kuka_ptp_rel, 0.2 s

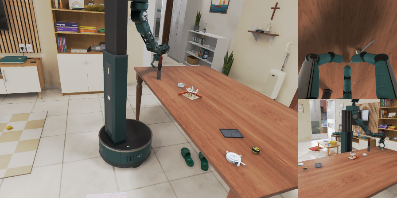R joints -21 35 55 36 -109 65, 478 219 34, 0 0 -100, 79 -61 0, 24, tips 0 -20 136, 18 10 137, -18 10 137. Torso joints 687. Base. Camera -746 -1351 627, 53 73 -44, 83 -56 8

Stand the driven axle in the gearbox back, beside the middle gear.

PTP_REL {A1 2.90, A2 0.51, A3 -3.53, A4 -0.61, A5 1.68, A6 -2.78}
